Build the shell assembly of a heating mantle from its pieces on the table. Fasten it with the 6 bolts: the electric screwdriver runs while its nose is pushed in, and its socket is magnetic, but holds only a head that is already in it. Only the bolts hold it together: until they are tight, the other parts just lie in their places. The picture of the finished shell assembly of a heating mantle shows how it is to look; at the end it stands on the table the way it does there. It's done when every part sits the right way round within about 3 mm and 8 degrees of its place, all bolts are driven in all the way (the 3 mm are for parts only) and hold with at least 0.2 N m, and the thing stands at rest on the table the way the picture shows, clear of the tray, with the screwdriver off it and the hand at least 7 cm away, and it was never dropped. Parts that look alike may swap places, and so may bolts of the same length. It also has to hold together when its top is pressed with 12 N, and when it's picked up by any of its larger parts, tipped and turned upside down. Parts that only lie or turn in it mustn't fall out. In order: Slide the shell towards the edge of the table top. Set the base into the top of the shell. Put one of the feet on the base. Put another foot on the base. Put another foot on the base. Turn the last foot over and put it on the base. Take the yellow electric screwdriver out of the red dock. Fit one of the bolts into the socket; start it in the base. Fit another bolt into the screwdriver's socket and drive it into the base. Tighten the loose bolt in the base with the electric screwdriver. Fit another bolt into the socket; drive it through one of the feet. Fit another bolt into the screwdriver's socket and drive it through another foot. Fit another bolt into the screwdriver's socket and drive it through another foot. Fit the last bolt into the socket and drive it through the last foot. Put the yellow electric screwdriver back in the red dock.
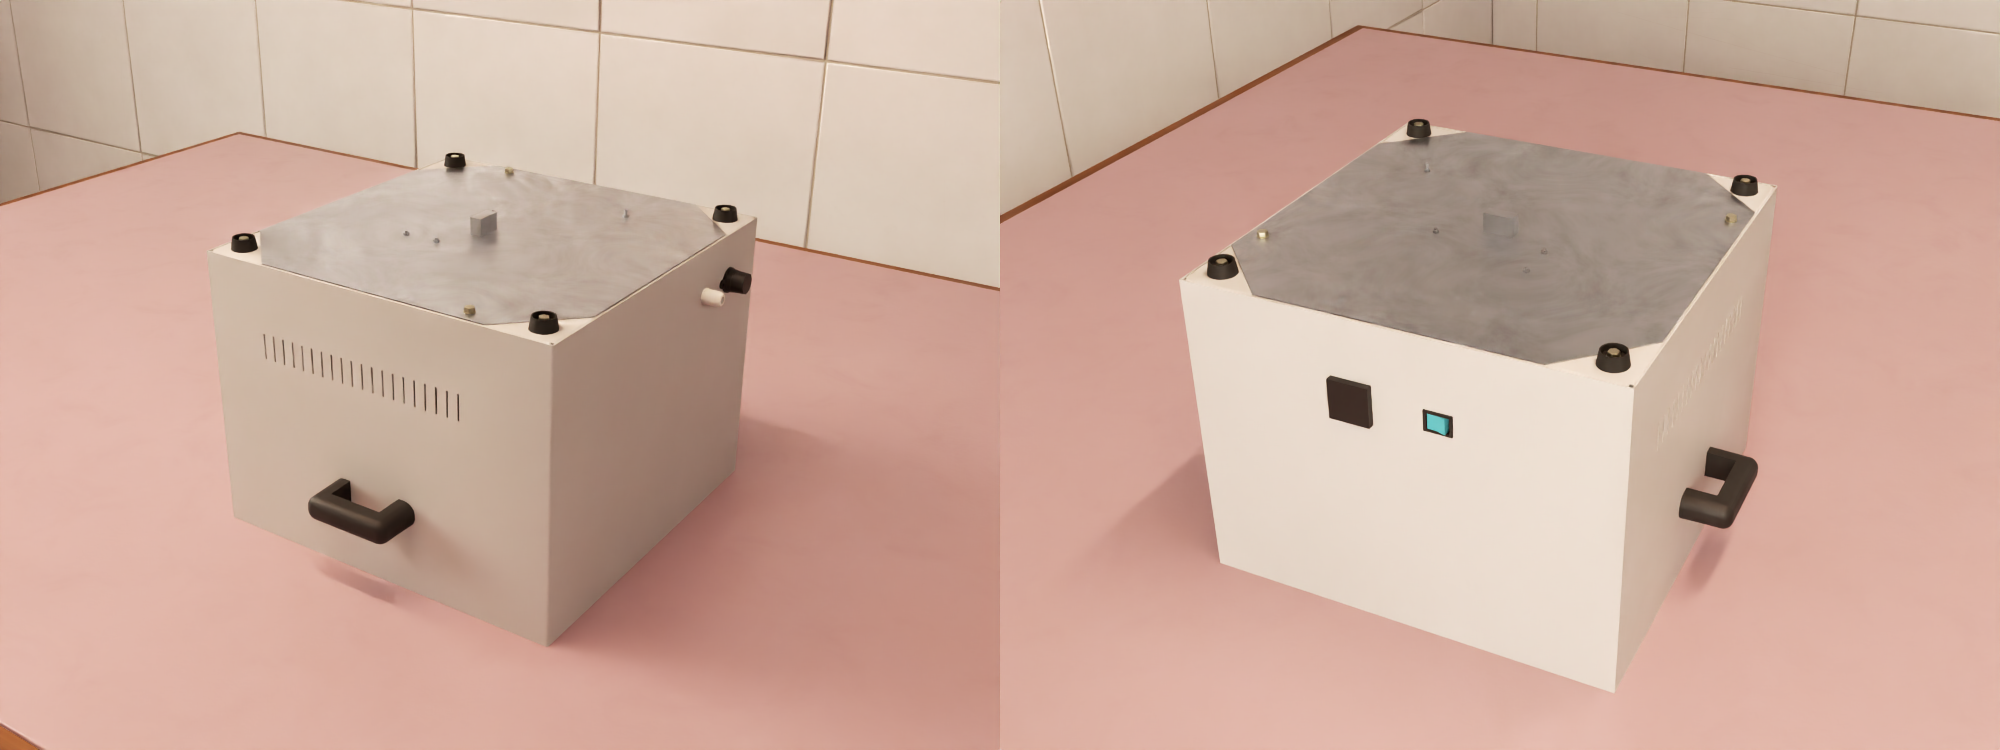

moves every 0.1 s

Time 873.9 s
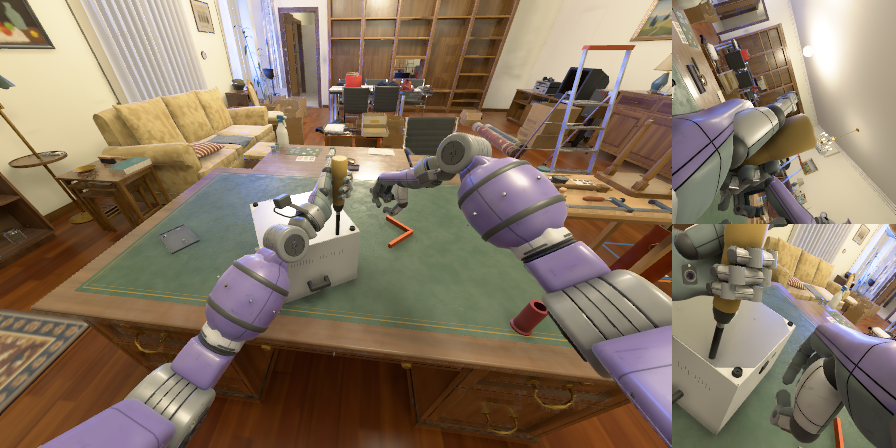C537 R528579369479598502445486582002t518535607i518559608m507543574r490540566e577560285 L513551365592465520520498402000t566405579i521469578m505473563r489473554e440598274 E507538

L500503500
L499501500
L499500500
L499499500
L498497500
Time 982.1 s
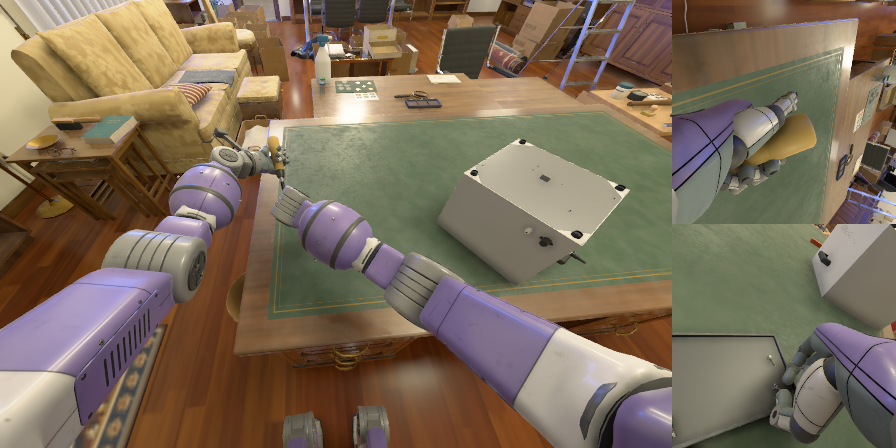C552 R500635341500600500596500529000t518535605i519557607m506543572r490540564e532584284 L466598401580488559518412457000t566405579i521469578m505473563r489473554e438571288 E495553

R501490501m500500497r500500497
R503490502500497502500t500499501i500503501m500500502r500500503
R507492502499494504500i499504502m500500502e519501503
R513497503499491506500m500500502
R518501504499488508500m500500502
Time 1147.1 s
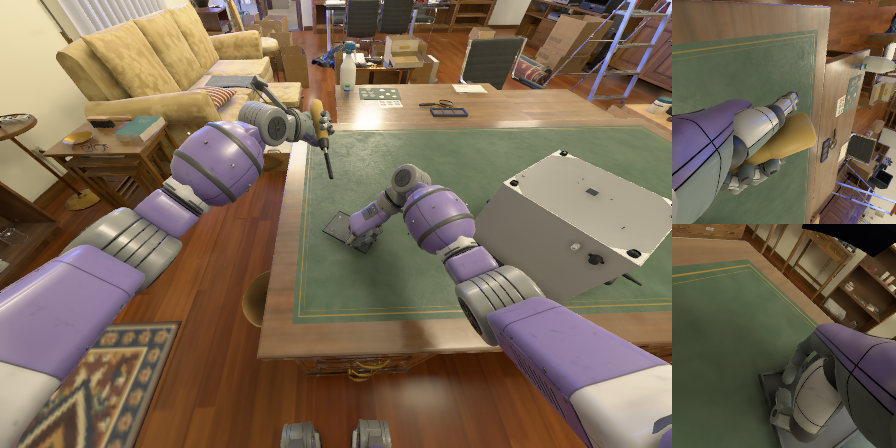C551 R518633341499600500403499476002t518535606i519559608m507545562r489543556e560584281 L500565393582486555515412455000t566405579i521468578m505473563r489473554e429564292 E498551

R500497500i500500501
R500493500i500499500
R500490500i500500499m500499505r500498504
R501489499500504500500i499500499m500498507r500499505
R502490498500510500500m500499508r501499505
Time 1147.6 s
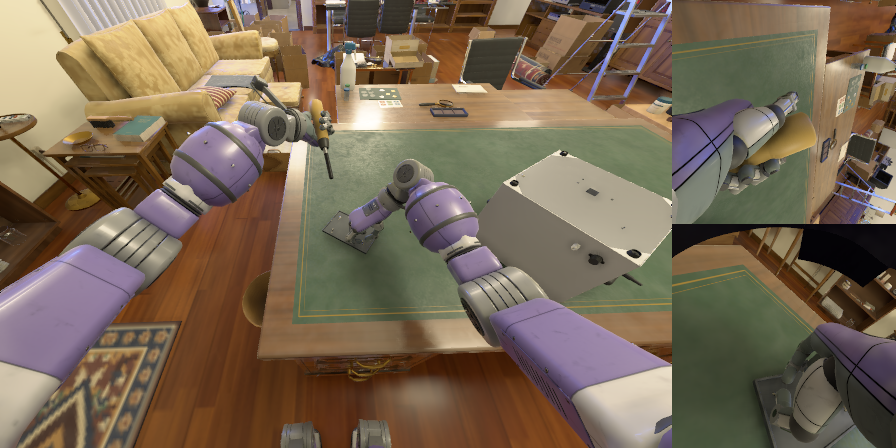C551 R518629341499600500402499480001t518535606i519559608m507543568r489541560e561584280 L500565393582486555515412455000t566405579i521468578m505473563r489473554e429564292 E498551

R502494497500518500500t499500500m500500506r501499506
R501497497500527500500m500500505
R501500496500532500500m500500502r500499504
R502501495500534500500m500500502
R502501496500533500500
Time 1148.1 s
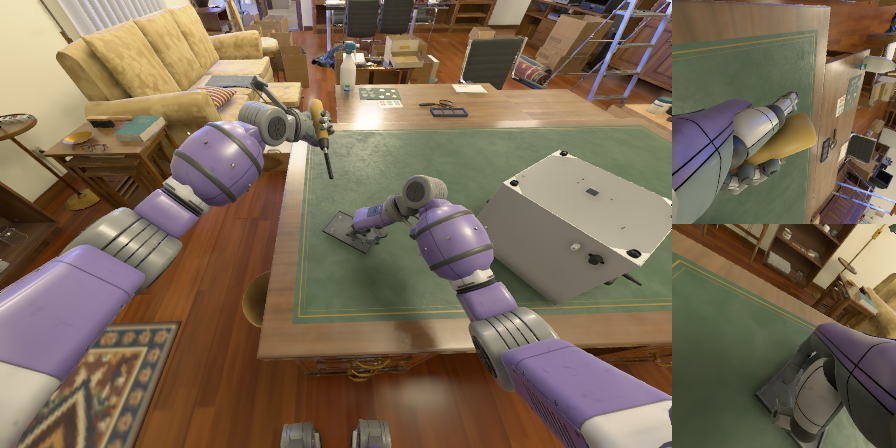C551 R519628339500600500405500531001t517535606i518559608m507543573r490540565e565593268 L500565393582486555515412455000t566405579i521468578m505473563r489473554e429564292 E498551

R501500498500533500500r500500501
R501500499500533500500
R501500499500534500500
R501500499500534500500e492511479
R500500499500533500500e495508483
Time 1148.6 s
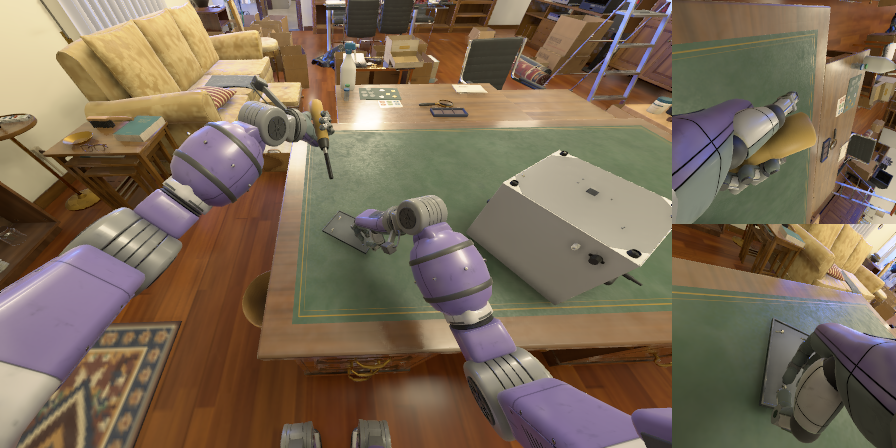C551 R520628338500600499440500580001t517535606i518559608m507543574r490540566e561600256 L500565393582486555515412455000t566405579i521468578m505473563r489473554e429564292 E498551

R500500499500533500500e496505487
R499500498500534500500e496503491
R500500499500533500500e499501497
R500501499500533500500e500500503
R503500500499533501500e497499506
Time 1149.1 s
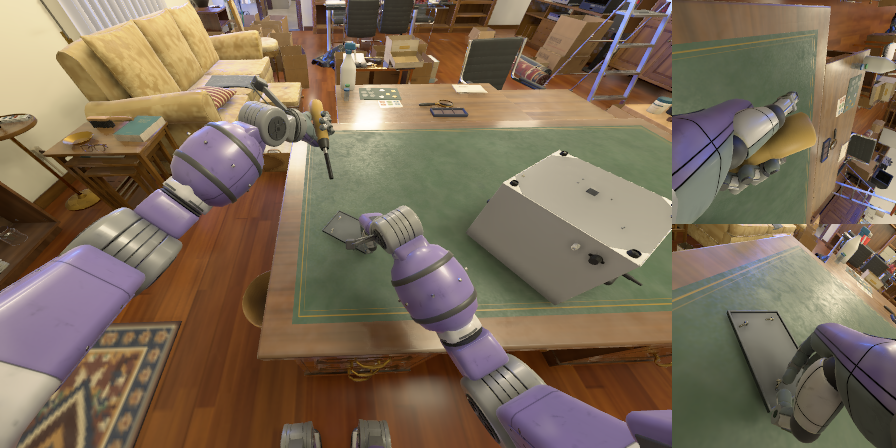C551 R519628338499600499496501600001t517535606i518559608m507543574r490540566e560601252 L500565393582486555515412455000t566405579i521468578m505473563r489473554e429564292 E498551

R508501502498533503500e498497510
R516502505495532506500e503495513
R525504507493530509500
R530504508492530512500e500497508
R530504507491529513500e505495509
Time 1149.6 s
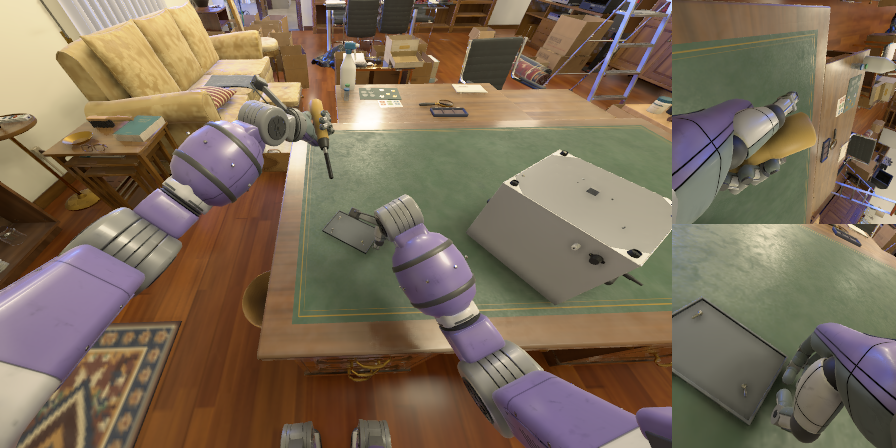C551 R530629341482598493550516585001t517535606i518559608m507543574r490540566e560600257 L500565393582486555515412455000t566405579i521468578m505473563r489473554e429564292 E498551

R527502507492526511500
R522502506494521509500
R514502503496514506500
hold
hold
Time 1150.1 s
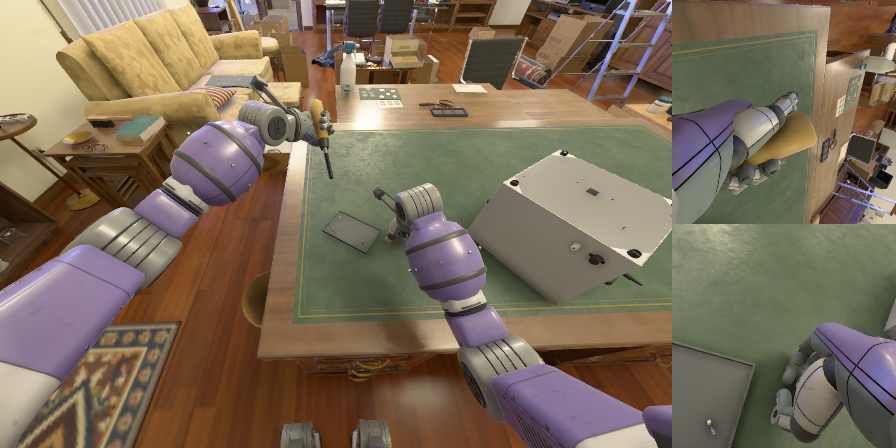C551 R538630342468594492568529568001t517535606i518559608m507543574r490540566e560598260 L500565393582486555515412455000t566405579i521468578m505473563r489473554e429564292 E498551

hold
hold
hold
hold
R500500500
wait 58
L501501500499500501500
L505510499499499503500e502500500
L511524498498498506500
L514536496497496509500
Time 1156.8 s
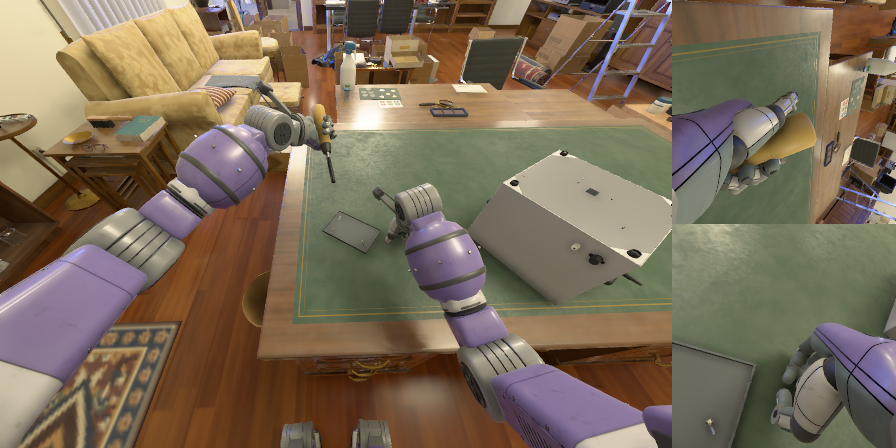C551 R537630343468594492568529568001t517535606i518559608m507543574r490540566e560598260 L502570393582490556519412456000t566405579i521468578m505473563r489473554e431565292 E498551

L517541495497496510500
L518541495498496510500e526518495
L520544495497496511500
L519544495497495511500
L519543496497495511500
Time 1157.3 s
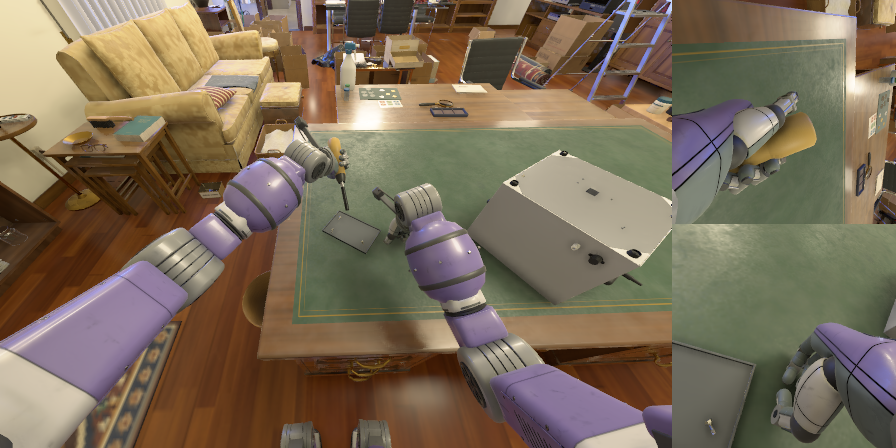C551 R537630343468595492568529568001t517535606i518559608m507543574r490540566e559598260 L512593391578507562538416462000t566405579i521468578m505473563r489473554e443573290 E498551

L520542496497496510500
L519539495497496510500e529502499
L514531495498496508500e522497501
L510523498498497506500
L505513499498498504500e511494503
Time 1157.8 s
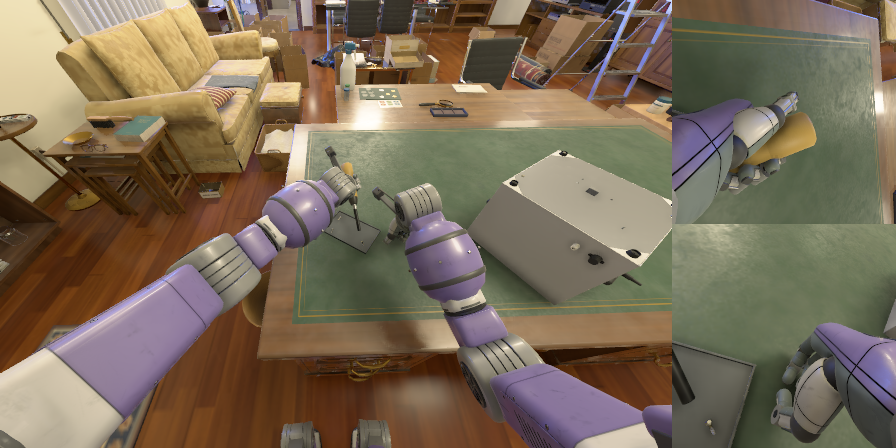C551 R537630343468595492568529568001t517535606i518559608m507543574r490540566e559598260 L520612389572520567553422467000t566405579i521468578m505473563r489473554e457574289 E498551

L502506499
hold
hold
hold
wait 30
L501500499
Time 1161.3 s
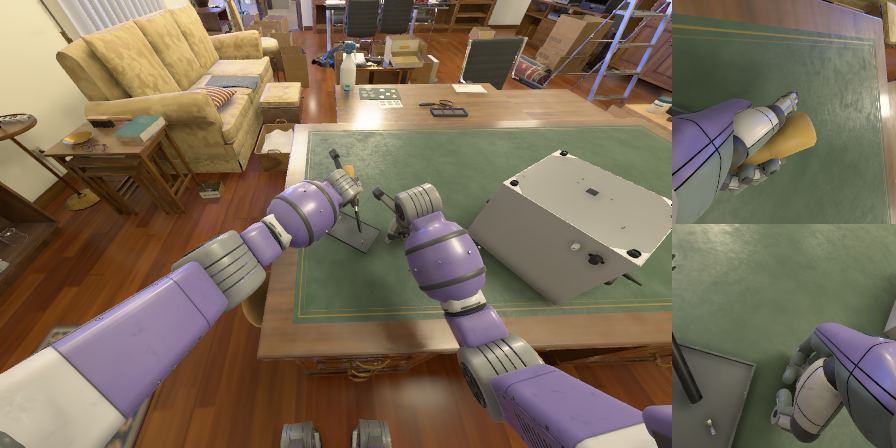C551 R537630343468594492568529568001t517535606i518559608m507543574r490540566e560598260 L520614389571522567554422468000t566405579i521468578m505473563r489473554e458573289 E498551

L501503498
L502504496500500500500
L501506495
L503506496500501500500
L502506498
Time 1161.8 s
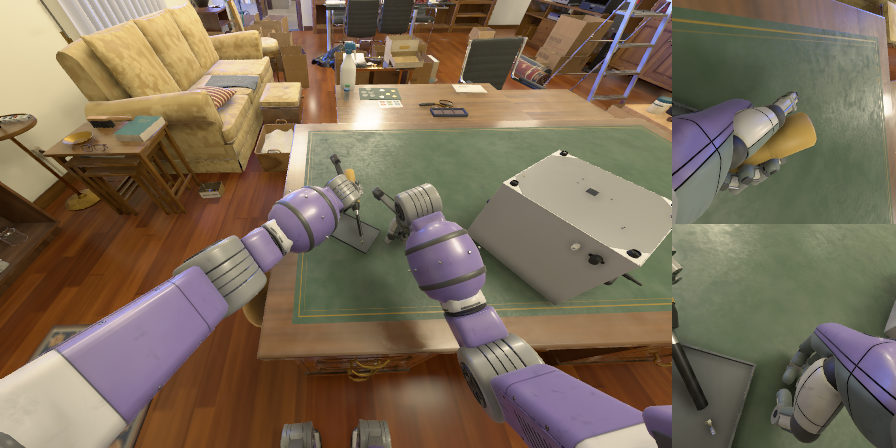C551 R537630343468594492568529568001t517535606i518559608m507543574r490540566e560598260 L521616387571521567554422468000t566405579i521468578m505473563r489473554e458575288 E498551

L501504499
L499503500
L500502500
L500501499
hold
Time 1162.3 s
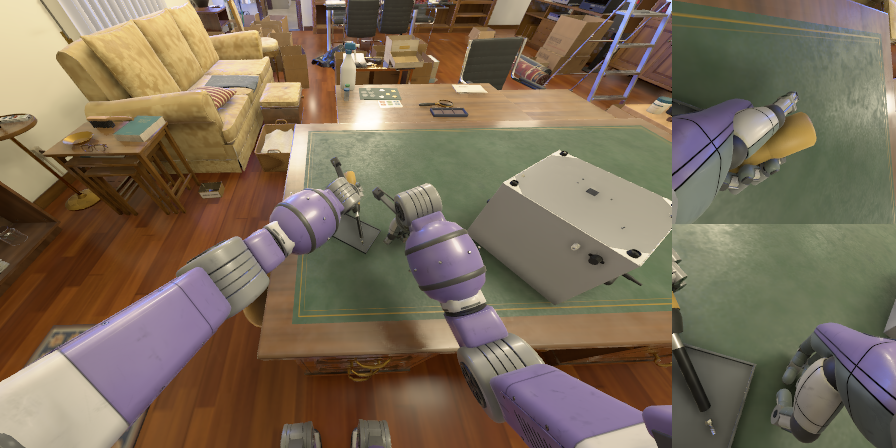C551 R537630343468594492568529568001t517535606i518559608m507543574r490540566e560598260 L521618387572522566554422468000t566405579i521468578m505473563r489473554e459575288 E498551

L500500498
L500500498
L500500497
L500500498
hold
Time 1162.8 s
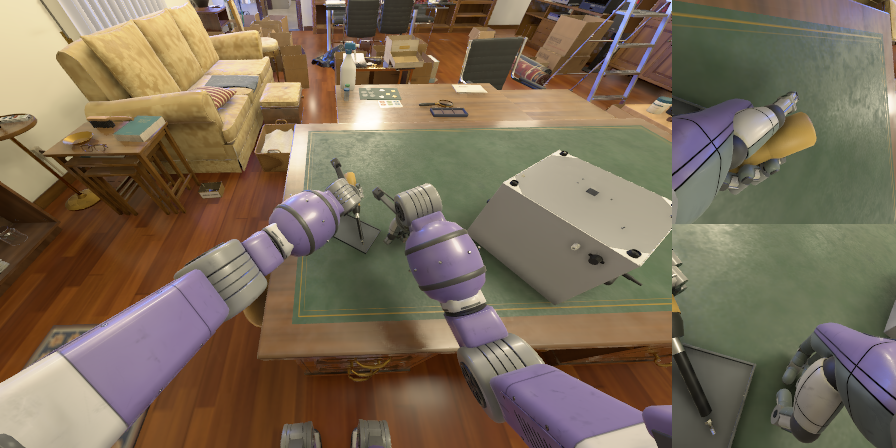C551 R537630343468594492568529568001t517535606i518559608m507543574r490540566e560598260 L521618386571522566554422468000t566405579i521468578m505473563r489473554e458576287 E498551

hold
hold
hold
Le530523474
hold
hold
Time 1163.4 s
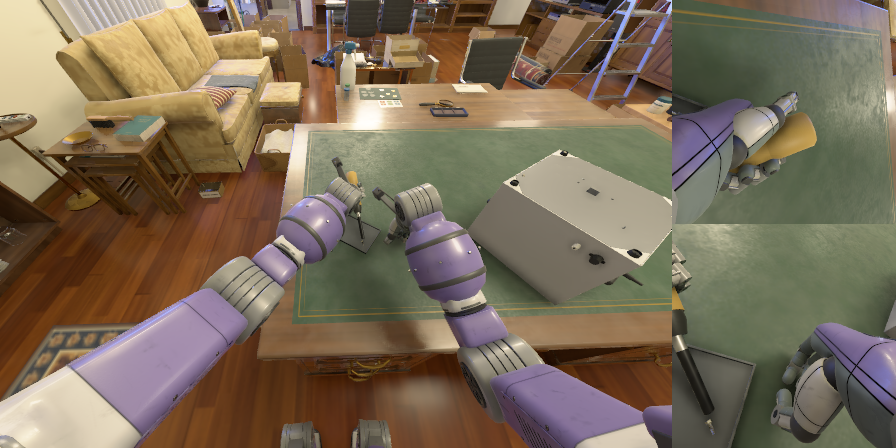C551 R537630342468594492568529568001t517535606i518559608m507543574r490540566e559598260 L522618386572522566553422468000t566405579i521468578m505473563r489473554e464580282 E498551

hold
hold
hold
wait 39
L499500499
L499500497e494502499
